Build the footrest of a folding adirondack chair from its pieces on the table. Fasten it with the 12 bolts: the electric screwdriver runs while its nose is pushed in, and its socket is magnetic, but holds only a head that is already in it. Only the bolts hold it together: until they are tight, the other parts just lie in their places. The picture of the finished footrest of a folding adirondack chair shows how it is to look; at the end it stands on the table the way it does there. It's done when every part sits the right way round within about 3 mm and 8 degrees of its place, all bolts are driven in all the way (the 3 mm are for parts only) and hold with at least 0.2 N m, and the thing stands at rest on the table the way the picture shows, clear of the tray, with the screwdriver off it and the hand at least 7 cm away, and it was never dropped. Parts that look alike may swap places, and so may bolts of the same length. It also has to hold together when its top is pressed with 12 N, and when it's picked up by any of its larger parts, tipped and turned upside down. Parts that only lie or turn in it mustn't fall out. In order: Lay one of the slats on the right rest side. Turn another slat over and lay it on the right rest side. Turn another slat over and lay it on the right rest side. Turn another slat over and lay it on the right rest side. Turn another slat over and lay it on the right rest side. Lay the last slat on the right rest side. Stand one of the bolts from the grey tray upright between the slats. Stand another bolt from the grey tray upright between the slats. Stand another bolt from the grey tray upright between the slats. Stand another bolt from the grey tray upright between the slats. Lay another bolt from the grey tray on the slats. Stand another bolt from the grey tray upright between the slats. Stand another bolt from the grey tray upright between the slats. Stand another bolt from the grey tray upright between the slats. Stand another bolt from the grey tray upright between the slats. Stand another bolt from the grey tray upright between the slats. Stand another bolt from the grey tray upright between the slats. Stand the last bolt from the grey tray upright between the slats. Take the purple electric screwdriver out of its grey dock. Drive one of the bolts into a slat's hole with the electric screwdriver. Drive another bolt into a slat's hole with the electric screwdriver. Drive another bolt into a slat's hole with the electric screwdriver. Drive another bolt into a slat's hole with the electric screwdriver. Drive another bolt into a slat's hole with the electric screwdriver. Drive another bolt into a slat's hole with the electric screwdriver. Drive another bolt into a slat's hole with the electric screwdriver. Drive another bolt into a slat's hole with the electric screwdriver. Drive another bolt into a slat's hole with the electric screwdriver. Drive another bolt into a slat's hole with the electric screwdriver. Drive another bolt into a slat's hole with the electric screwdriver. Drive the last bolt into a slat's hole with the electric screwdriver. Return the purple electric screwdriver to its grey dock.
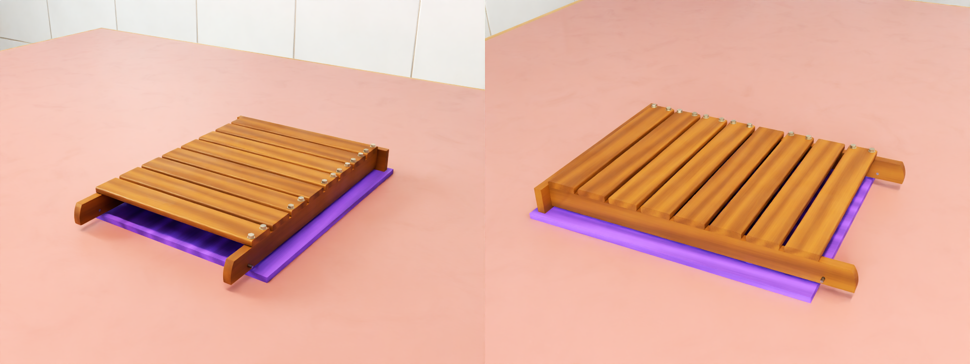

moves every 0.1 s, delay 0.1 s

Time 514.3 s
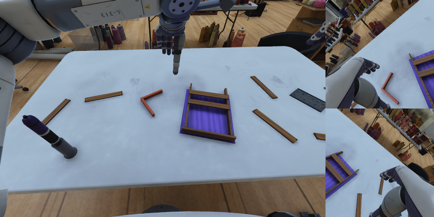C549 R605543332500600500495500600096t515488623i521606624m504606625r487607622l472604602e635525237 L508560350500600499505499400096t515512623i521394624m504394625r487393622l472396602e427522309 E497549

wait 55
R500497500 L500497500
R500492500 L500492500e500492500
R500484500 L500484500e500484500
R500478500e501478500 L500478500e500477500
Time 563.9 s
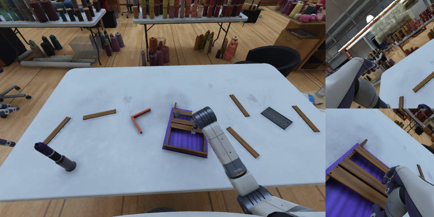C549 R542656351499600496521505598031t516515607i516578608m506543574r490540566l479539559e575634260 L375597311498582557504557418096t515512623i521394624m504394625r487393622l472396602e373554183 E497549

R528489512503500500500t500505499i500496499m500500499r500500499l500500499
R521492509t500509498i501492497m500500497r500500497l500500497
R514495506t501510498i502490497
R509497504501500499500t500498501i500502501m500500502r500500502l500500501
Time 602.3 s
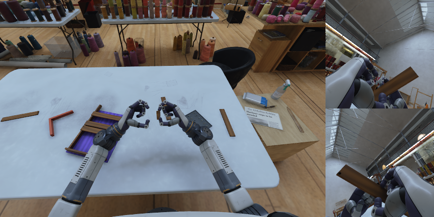C549 R493617339400500495496436577014t517527606i518567607m506545563r490543556l478542551e568637248 L486613336600500505504565424026t516482606i516425608m506457574r490460566l478461560e418635239 E497549

L510501501500501498500
L517501501500502498500
L520500501500502498500
L519500500500502498500
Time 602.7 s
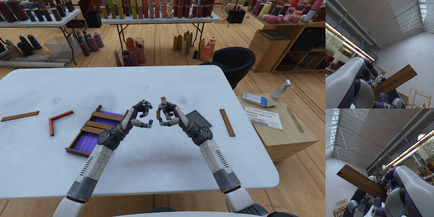C549 R493617339400500495496436577014t517527606i518567607m506545563r490543556l478542551e568637248 L491613336600497502504565424026t516482606i516425608m506457574r490460566l478461560e422636240 E497549

L515500500
L510500500e502501503
L506500500
hold
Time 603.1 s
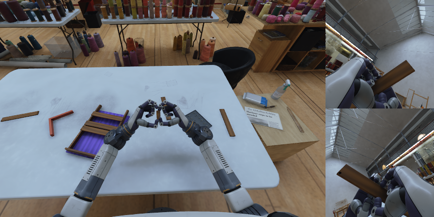C549 R493616339400500495496436577014t517527606i518567607m506545563r490543556l478542551e568637248 L496613336600496501504565424026t516482606i516425608m506457574r490460566l478461560e425636241 E497549

hold
Lt501496500i501505500
Lt501495500
L500500500i501505500
Li500502500
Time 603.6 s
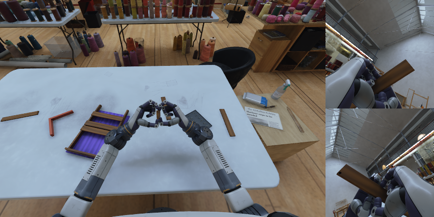C549 R493616339400500495496436577014t517527606i518567607m506545563r490543556l478542551e568637248 L496613336600496502504565424021t517479606i517429608m506457574r490460566l478461560e424636241 E497549

Lt500499500
Lt500499500
Li501503499m500500499r500500499l501500499
Lt500496499i501506498m500500497r500500497l501500497
Lt500493498i501509497
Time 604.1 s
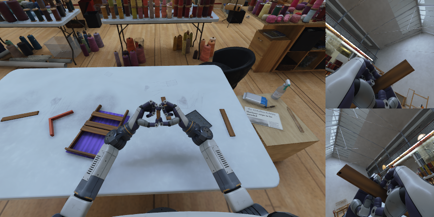C549 R493616339400500495496436577014t517527606i518567607m506545563r490543556l478542551e568637248 L496613336600496502504564424017t517476606i518432607m506457574r490460566l479461559e424636241 E497549

Lt500492497i501509497m500500497r500500497l501500497
Lt501491497m500500497r500500497l501500497
Li502509497m500500497r500500497
Lm500500497r500500497l500500498
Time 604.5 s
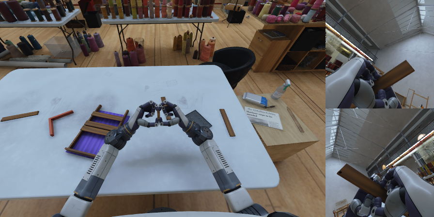C549 R493616339400500495496436577014t517527606i518567607m506545563r490543556l478542551e568637248 L496613336600496502504565424015t517475607i517433607m506457569r490460561l479461555e424636241 E497549

Li501510496m500500497r500500497l500500498
Li501510496m500500497l500500498
Lm500500497r500499498l500499498
Lm500500497
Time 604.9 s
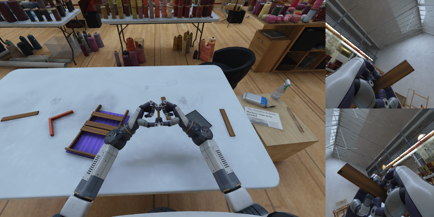C549 R493616339400500495496436577014t517527606i518567607m506545563r490543556l478542551e568637248 L496613336600496502504565424015t517474607i517433608m506457566r491461559l479461553e424636241 E497549

Lm500499498r500499499l500499499
Lr499499499l500499499
Lm500499499
Lr499499499l500499499
Lr500499499
Lr500498499
Rt500507498i501492497
Rt500503499i500497499 Lt500491497
Rt500499500i500501500
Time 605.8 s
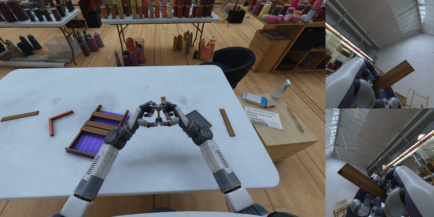C549 R493616339400500495496436577014t517527606i518567607m506545563r490543556l478542551e568637248 L496613336600496502504565424015t517474607i517433608m506455563r490457556l478458551e424636241 E497549

Rt500497500i500503500
Rt500495501i500504500 Lt500491496
Rt500496500
Rm500500502r500499501l500499501
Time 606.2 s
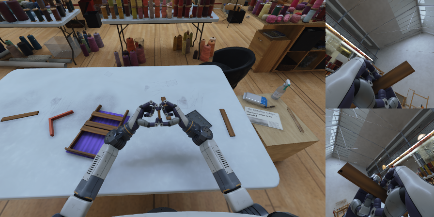C549 R493616339400500495496436577020t517523607i518570607m506545563r490543556l478542551e568637248 L496613336600496502504565424015t517474607i517433608m506455563r490457556l478458551e424636241 E497549

Ri499501500m500499506r500499502l500500503
Rt499497500i499504500r500498506l500499504
R509500500m500500506r500499504l501497504
R520500501m500500506r500499507l501498505
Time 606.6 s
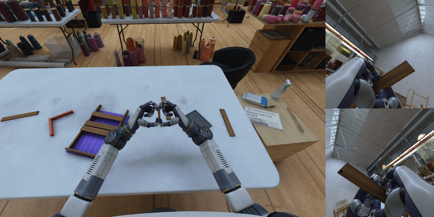C549 R493616339400500495496436577024t517520606i517573607m506544568r490541560l478541554e569637248 L496613336600496502504564424015t517474607i517433608m506455563r490457556l478458551e424636241 E497549

R526500501r500499505
R525500500r500499503
R518500500m500500501r500500501l500500502
R513500501r500500501
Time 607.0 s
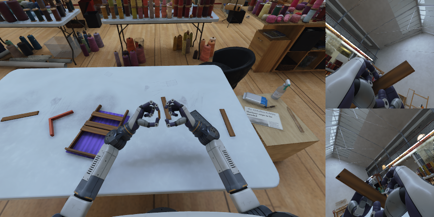C549 R501616339400500495496436577026t516519607i517575607m506544573r490540565l479539558e573637247 L496613336600496502504564424015t517474607i517433608m506455563r490457556l478458551e424636241 E497549

R507500501e507498501
R505500500
R502500500
hold
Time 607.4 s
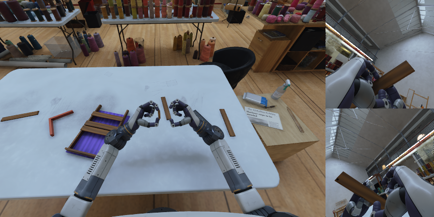C549 R505616339400500495496436577026t516519606i517575607m506544574r490540566l479539560e576636247 L496613336600496502504564424015t517474607i517433608m506455563r490457556l478458551e424636241 E497549

hold
hold
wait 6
L498501500500500501500
L492503500499499504500
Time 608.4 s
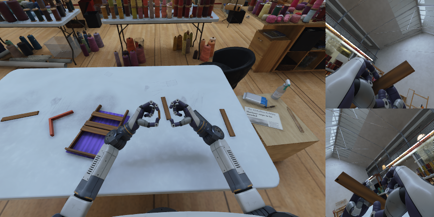C549 R505616339400500495496436577026t516519606i517575607m506544574r490540566l479539560e575636247 L496613336600496502504564424015t517474607i517433608m506455563r490457556l478458551e424636241 E497549

L484507500498498509500
L474512499496497514500t499491496
L467516498495496519500
L461519499494495522500
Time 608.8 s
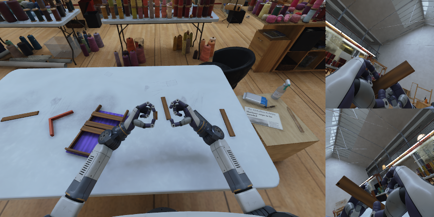C549 R505616339400500495496436577026t516519606i517575607m506544574r490540566l479539560e575636247 L489617336599510504497562421015t517474607i517433608m506455563r490457556l478458551e411632239 E497549

L459519500495495523500e440468497
L459520500495495523500
L459519500494495523500
L460520499494495523500
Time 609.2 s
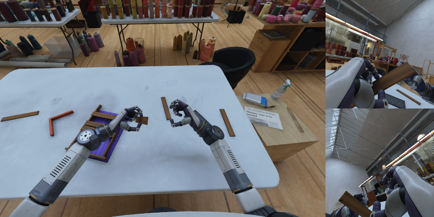C549 R505617339400500495496436577026t516519606i517575607m506544574r490540566l479539560e575636247 L475625336592537509486554417015t516474607i517433608m506455563r490457556l478458551e394623239 E497549

L461519500494495523500
L461521501494495524500t501492496e454442513
L461521501494495524500
L461521501495495524500
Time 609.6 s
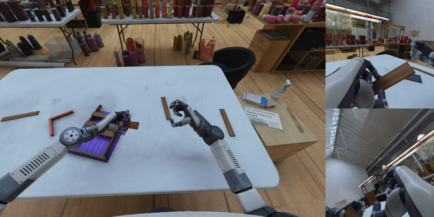C549 R505617339400500495496436577026t516519606i517575607m506544574r490540566l479539560e575636247 L457635336573568510476539411015t516474607i517433608m506455563r490457556l478458551e371598243 E497549

L462521500495495523500
L462521501494494523500
L462522502494494523500
L462522502494494524500
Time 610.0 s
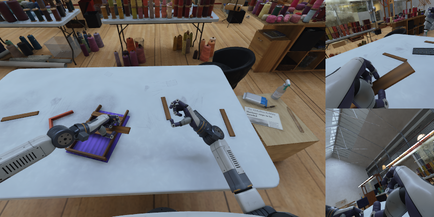C549 R505617339400500495496436577026t516519606i517575607m506544574r490540566l479539560e575636247 L441644336547588508473523407015t517474607i517433608m506455563r490457556l478458551e366588244 E497549

L463522502494495524500
L465521501495495523500
L469518501496496520500
L475515500496497516500
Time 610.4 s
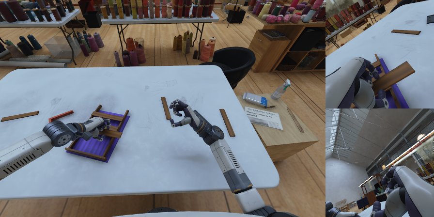C549 R505617339400500495496436577026t516519606i517575607m506544574r490540566l479539560e575636247 L426653337518598504474508404015t517474607i517433608m506455563r490457556l478458551e366589244 E497549

L482511500497497512500
L488508500498498508500
L492505500499499506500
L495502500
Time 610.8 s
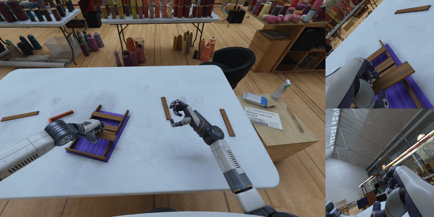C549 R505617339400500495496436577026t516519606i517575607m506544574r490540566l479539560e575636247 L418658336503600500477501403015t517474607i517433608m506455563r490457556l478458551e367590245 E497549

L497501500499500502500
hold
L500500500
hold
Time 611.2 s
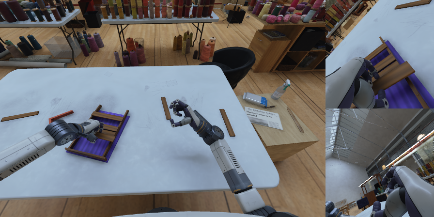C549 R505617339400500495496436577026t516519606i517575607m506544574r490540566l479539560e575636247 L417658336500600499477499403015t517474607i517433608m506455563r490457556l478458551e367590245 E497549

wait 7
Li502511495
hold
hold
hold
hold
hold
hold
L496502501500500498500
L489504503499501495500
L486507504499501493500
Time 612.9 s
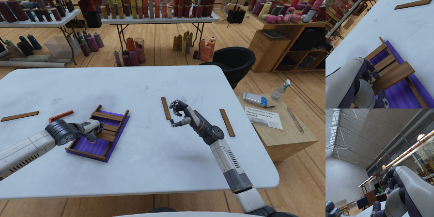C549 R505617339400500495496436577026t516519606i517575607m506544574r490540566l479539560e575636247 L417658337501600499477499403015t517474607i517433608m506455563r490457556l478458551e367590245 E497549

L487508504499501494500
L492509502
L495509501
L499508500500500499500
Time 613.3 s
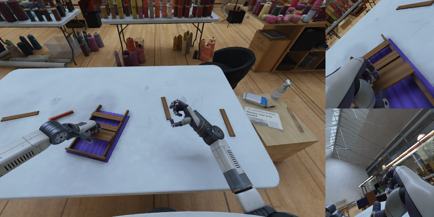C549 R505617339400500495496436577026t516519606i517575607m506544574r490540566l479539560e575636247 L412661338508600498476500403015t517474607i517433608m506455563r490457556l478458551e366589245 E497549

L500506500
hold
L500501500
hold
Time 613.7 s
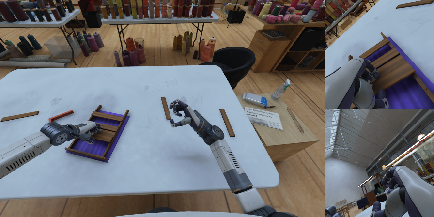C549 R505617339400500495496436577026t516519606i517575607m506544574r490540566l479539560e575636247 L412664338509600498476500403015t517474607i517433608m506455563r490457556l478458551e366589245 E497549

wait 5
Lt499492497i502510495
Lt499495498i501508497
Lt499497498i501506497
Lt500498499i501505498
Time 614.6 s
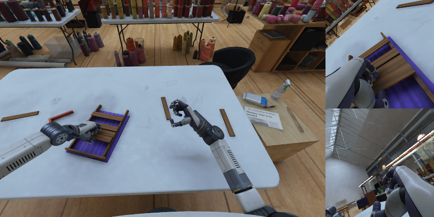C549 R505617339400500495496436577026t516519606i517575607m506544574r490540566l479539560e575636247 L412664338509600498476500403015t516474607i517434608m506455563r490457556l478458551e366589245 E497549

Li501504498m500500501l500500501
Lt500499499i500502499
Lt500501500i500499500m500500499l500500499
Lt499503500i499497500m500500499l500500499
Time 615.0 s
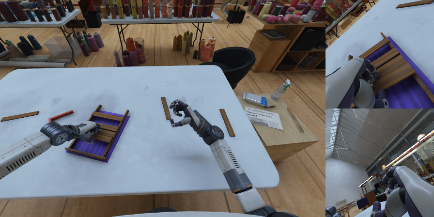C549 R505617339400500495496436577026t516519606i517575607m506544574r490540566l479539560e575636247 L412664338509600498476500403015t516475607i517433608m506455564r490457556l478458551e366589245 E497549

Lt499505500i499495500
Lt500504500i499495500m500501504r500502503l501502502
Lm500501506r500503504l501502505
Lt501500500m500499507r500502506l501501504
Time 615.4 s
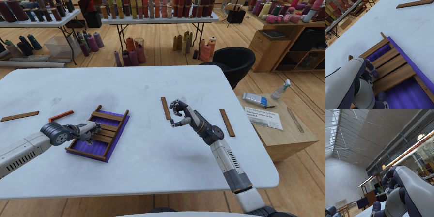C549 R505617339400500495496436577026t516519606i517575607m506544574r490540566l479539560e575636247 L412664338509600498476500403022t516479607i517428608m506456565r490458558l478460552e366589245 E497549

Lt501499499m500500506l500501503
Lm500500505l500501504
Lm500501504r500500502
Lr500500502l500499503
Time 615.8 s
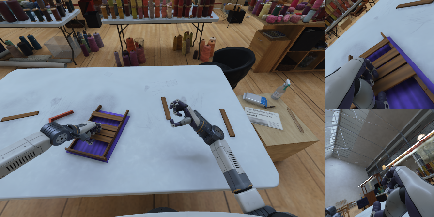C549 R505617339400500495496436577026t516519606i517575607m506544574r490540566l479539560e575636247 L412664338509600498476500403022t517479606i517428608m506456573r490460562l478461557e366589245 E497549

Lr500500502l501500502
Lr500500502
Lr500500502
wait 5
L500499500500500501500t499504501i499495500
L496495498498500503500t499507502i499493501
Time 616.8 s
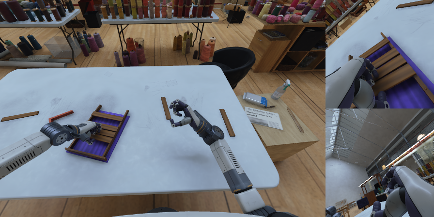C549 R505617339400500495496436577026t516519606i517575607m506544574r490540566l479539560e575636247 L412664338509600498476500403022t517479606i517428608m506457574r490460566l479461560e366589245 E497549

L492491495497499506500t499504501i499496500
L490490493497499508500t499508508i499494508
L491492493497499507500i499494508
L494497496498500504500
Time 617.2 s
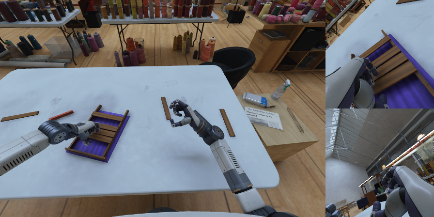C549 R505617339400500495496436577026t516519606i517575607m506544574r490540566l479539560e575636247 L409661336502600495477495403032t516485609i515421610m506457574r490460566l479461560e365587245 E497549

L497503499
L499505499
L500504498
L499501496t500501500
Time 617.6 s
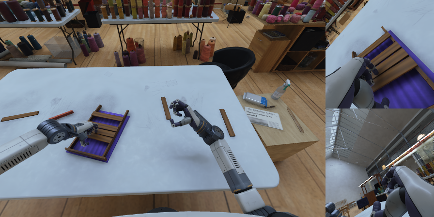C549 R505617339400500495496436577026t516519606i517575607m506544574r490540566l479539560e575636247 L407661335499600493477493403039t515490615i515416616m506457574r490460566l479461560e365587245 E497549

L499501496
L499501496
L499500497
L499499497
